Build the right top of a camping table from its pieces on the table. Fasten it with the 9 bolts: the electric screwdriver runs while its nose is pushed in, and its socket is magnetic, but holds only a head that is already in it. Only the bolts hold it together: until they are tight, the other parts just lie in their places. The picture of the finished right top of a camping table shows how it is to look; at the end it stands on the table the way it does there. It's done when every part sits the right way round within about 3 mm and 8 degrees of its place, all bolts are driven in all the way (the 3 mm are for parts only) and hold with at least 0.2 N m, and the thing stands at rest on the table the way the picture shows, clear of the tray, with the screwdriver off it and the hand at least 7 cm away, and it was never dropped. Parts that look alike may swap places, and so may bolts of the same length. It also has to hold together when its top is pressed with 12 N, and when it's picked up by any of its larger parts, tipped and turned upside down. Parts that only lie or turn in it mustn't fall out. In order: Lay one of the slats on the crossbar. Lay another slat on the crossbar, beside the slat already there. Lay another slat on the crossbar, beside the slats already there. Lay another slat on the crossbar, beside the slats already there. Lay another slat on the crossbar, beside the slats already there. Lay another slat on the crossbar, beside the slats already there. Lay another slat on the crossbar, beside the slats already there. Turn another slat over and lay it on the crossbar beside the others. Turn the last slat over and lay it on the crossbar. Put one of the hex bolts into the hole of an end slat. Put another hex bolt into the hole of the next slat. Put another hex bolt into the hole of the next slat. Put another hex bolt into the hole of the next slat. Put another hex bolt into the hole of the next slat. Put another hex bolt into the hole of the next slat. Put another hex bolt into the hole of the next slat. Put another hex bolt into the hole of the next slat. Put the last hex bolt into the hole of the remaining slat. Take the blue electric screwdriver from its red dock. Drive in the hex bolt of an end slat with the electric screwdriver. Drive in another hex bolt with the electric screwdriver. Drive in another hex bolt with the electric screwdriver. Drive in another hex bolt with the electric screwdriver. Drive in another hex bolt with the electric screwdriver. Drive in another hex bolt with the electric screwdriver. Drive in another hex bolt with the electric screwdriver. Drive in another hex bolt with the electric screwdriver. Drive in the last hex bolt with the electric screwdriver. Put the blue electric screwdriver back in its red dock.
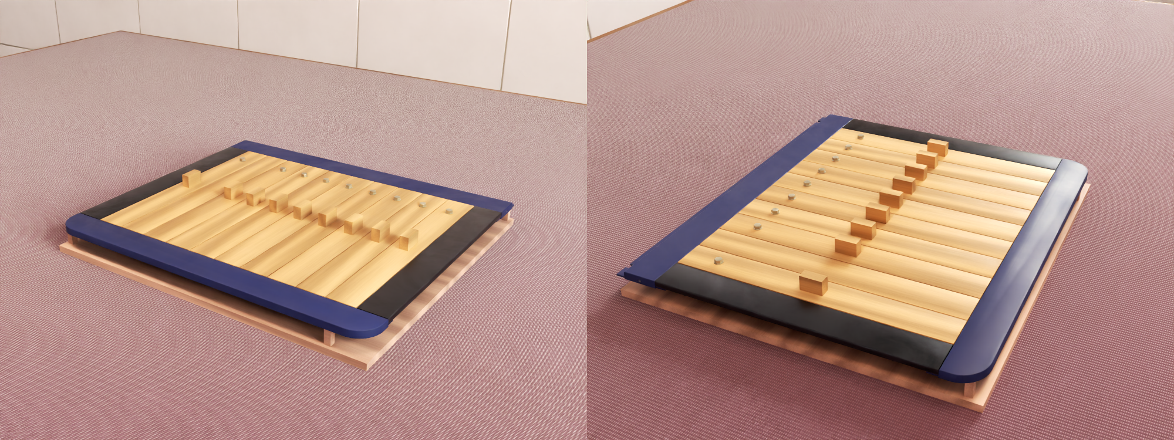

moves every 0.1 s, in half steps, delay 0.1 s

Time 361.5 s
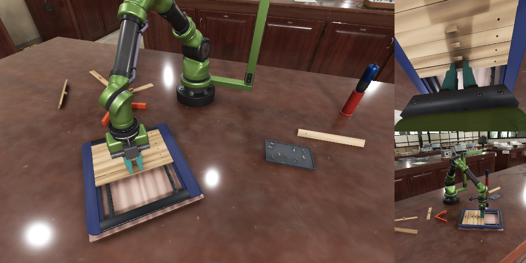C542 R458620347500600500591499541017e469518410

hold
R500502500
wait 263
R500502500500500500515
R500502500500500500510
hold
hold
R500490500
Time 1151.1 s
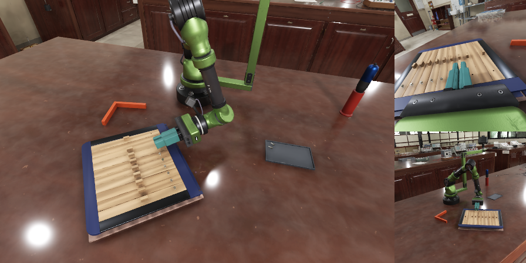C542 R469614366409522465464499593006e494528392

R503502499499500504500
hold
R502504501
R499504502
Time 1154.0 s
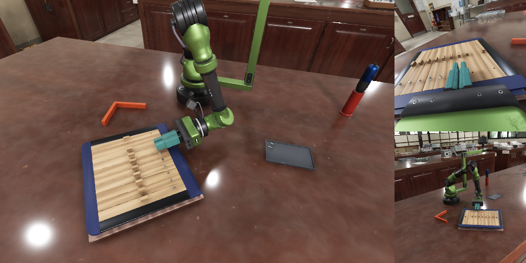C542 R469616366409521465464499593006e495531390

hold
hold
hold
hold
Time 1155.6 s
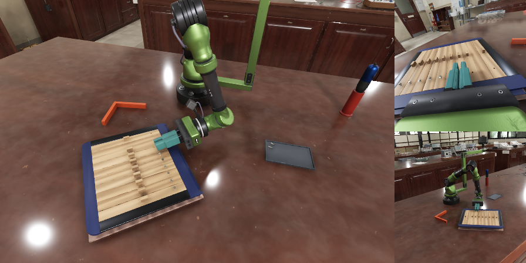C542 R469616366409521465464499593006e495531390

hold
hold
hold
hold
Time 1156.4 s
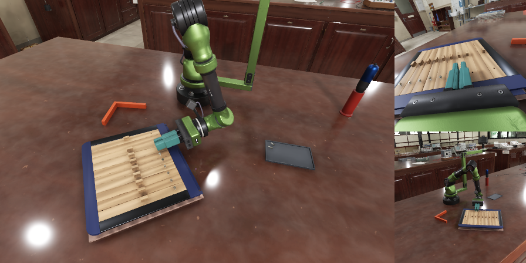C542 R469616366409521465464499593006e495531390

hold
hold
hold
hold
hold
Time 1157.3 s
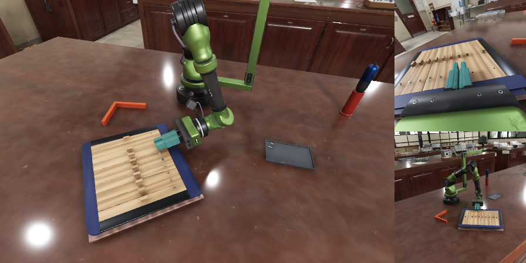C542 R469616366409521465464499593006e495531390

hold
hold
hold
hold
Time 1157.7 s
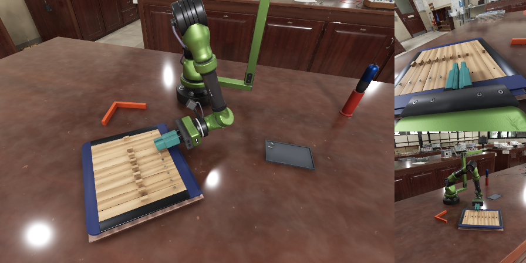C542 R469616366409521465464499593006e495531390

hold
hold
hold
hold
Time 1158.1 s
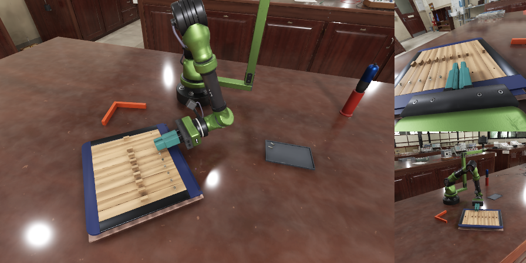C542 R469616366409521465464499593006e495531390

hold
hold
hold
hold
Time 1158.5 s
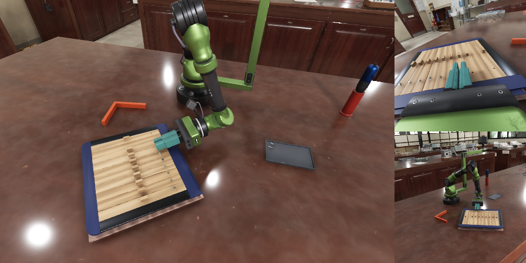C542 R469616366409521465464499593006e495531390

hold
hold
hold
hold
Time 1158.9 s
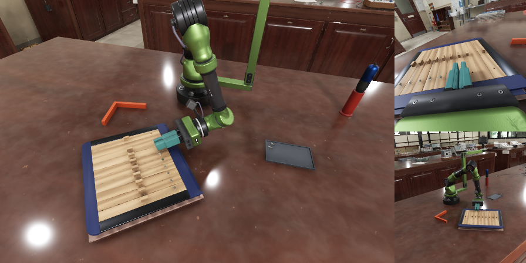C542 R469616366409521465464499593006e495531390

hold
hold
hold
hold
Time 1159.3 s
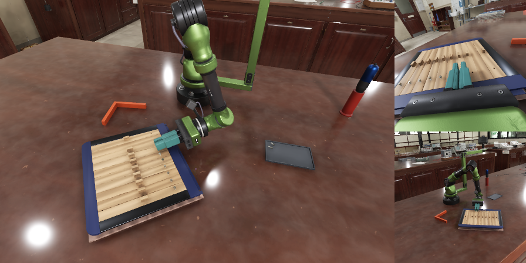C542 R469616366409521465464499593006e495531390

hold
hold
hold
hold
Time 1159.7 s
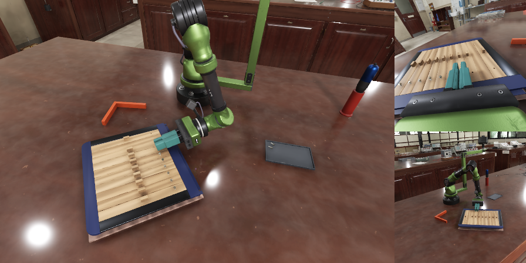C542 R469616366409521465464499593006e495531390

hold
hold
hold
hold
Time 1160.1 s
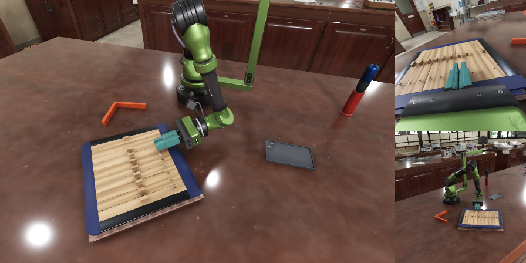C542 R469616366409521465464499593006e495531390

hold
hold
hold
hold
hold
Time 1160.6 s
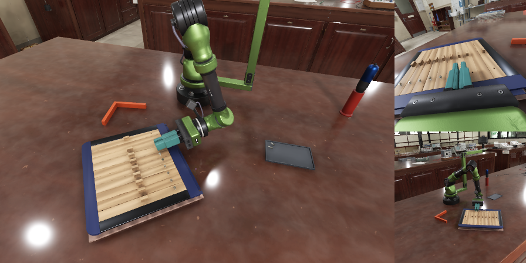C542 R469616366409521465464499593006e495531390

hold
hold
hold
hold
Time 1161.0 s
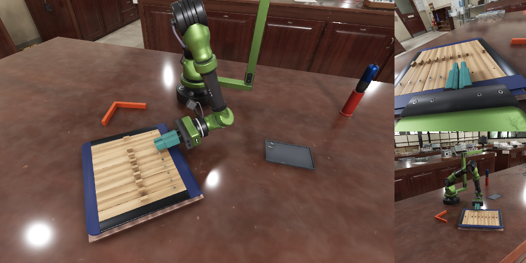C542 R469616366409521465464499593006e495531390

hold
hold
hold
hold
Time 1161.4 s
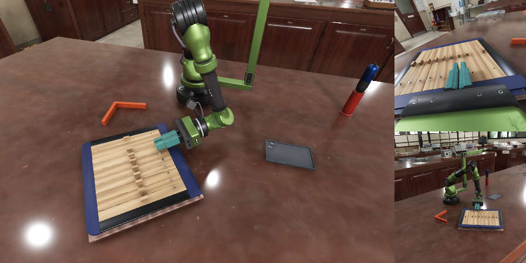C542 R469616366409521465464499593006e495531390

hold
hold
hold
hold
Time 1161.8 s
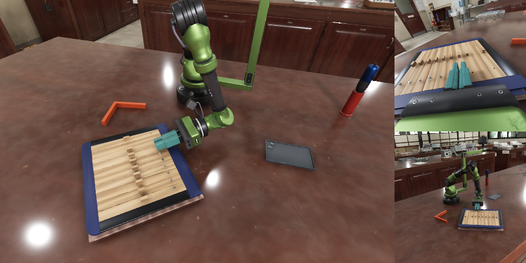C542 R469616366409521465464499593006e495531390

hold
hold
hold
hold
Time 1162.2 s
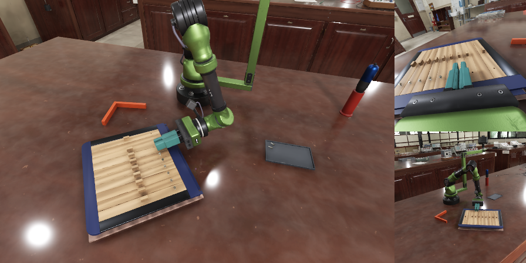C542 R469616366409521465464499593006e495531390

hold
hold
hold
hold
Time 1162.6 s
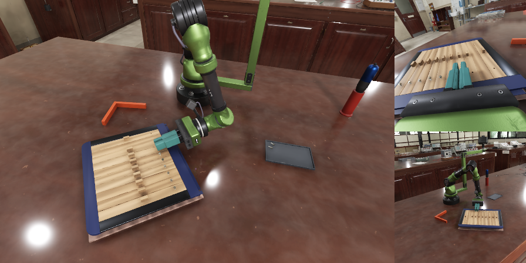C542 R469616366409521465464499593006e495531390

hold
hold
hold
hold
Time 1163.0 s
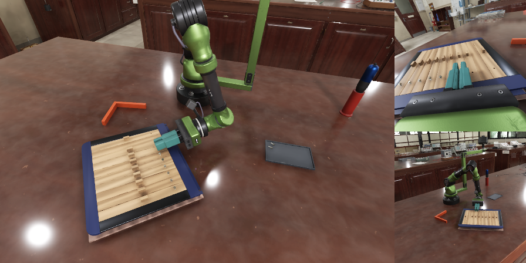C542 R469616366409521465464499593006e495531390

hold
hold
hold
hold
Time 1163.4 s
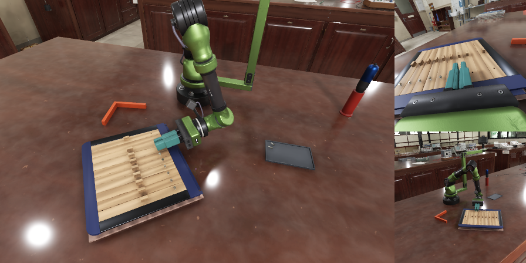C542 R469616366409521465464499593006e495531390

hold
hold
hold
hold
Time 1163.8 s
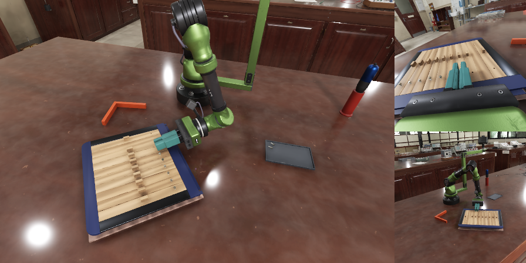C542 R469616366409521465464499593006e495531390

hold
hold
hold
hold
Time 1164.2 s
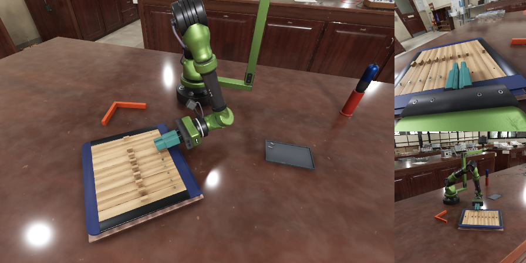C542 R469616366409521465464499593006e495531390

hold
hold
hold
hold
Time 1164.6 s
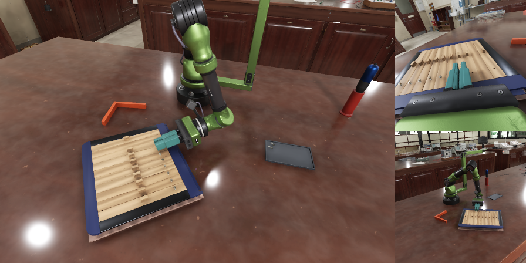C542 R469616366409521465464499593006e495531390

hold
hold
hold
hold
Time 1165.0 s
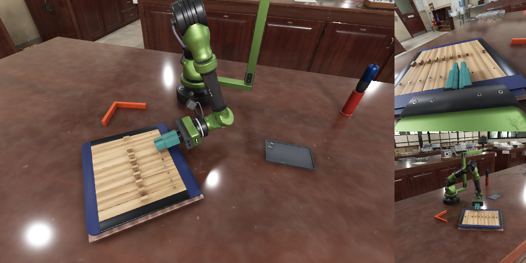C542 R469616366409521465464499593006e495531390

hold
hold
hold
hold
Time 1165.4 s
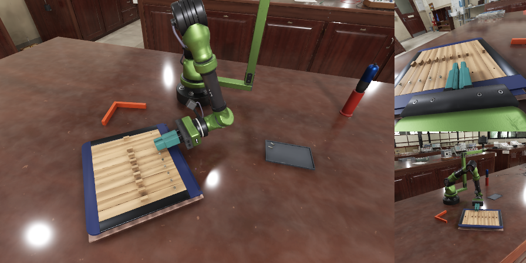C542 R469616366409521465464499593006e495531390

hold
hold
hold
hold
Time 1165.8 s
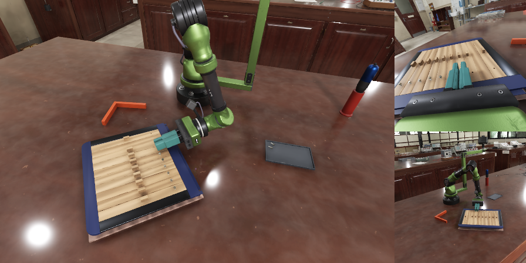C542 R469616366409521465464499593006e495531390

hold
hold
hold
hold
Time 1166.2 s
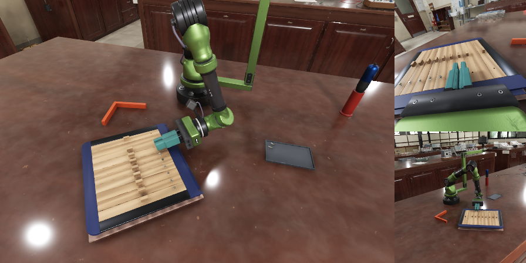C542 R469616366409521465464499593006e495531390

hold
hold
hold
hold
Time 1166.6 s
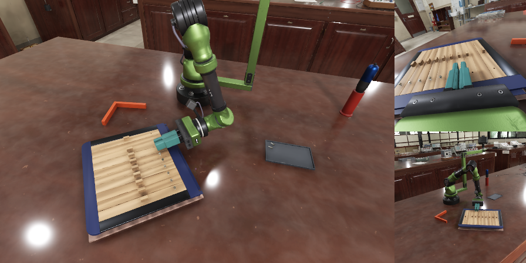C542 R469616366409521465464499593006e495531390

hold
hold
hold
hold
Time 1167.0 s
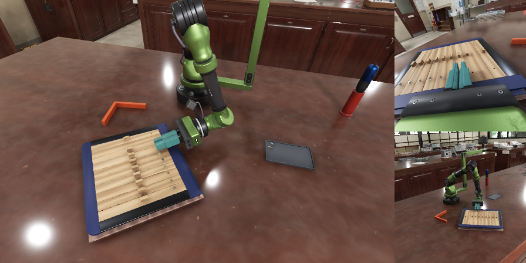C542 R469616366409521465464499593006e495531390

hold
hold
hold
hold
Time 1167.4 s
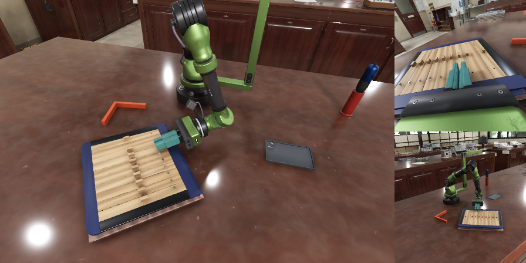C542 R469616366409521465464499593006e495531390

hold
hold
hold
hold
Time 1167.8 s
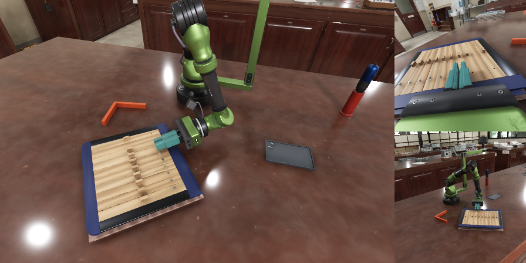C542 R469616366409521465464499593006e495531390

hold
hold
hold
hold
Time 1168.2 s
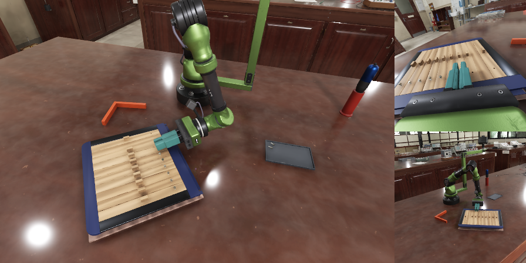C542 R469616366409521465464499593006e495531390

hold
hold
hold
hold
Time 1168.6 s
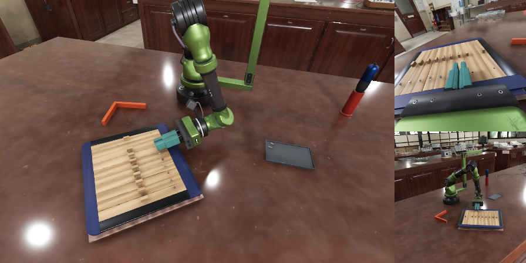C542 R469616366409521465464499593006e495531390

hold
hold
hold
hold
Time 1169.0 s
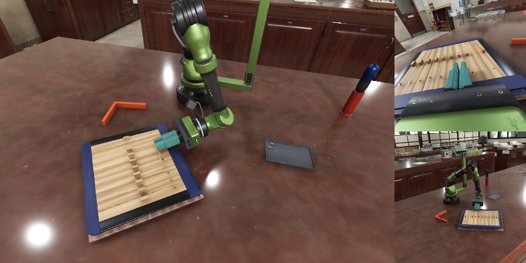C542 R469616366409521465464499593006e495531390

hold
hold
hold
hold
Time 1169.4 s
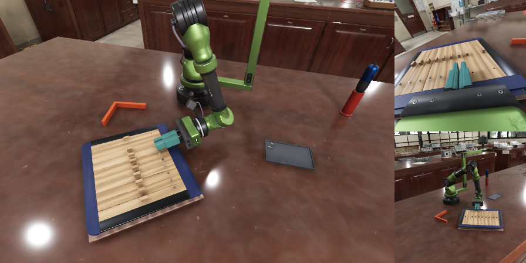C542 R469616366409521465464499593006e495531390

hold
hold
hold
hold
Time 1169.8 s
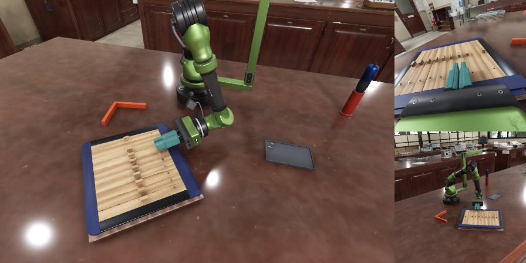C542 R469616366409521465464499593006e495531390

hold
hold
hold
hold
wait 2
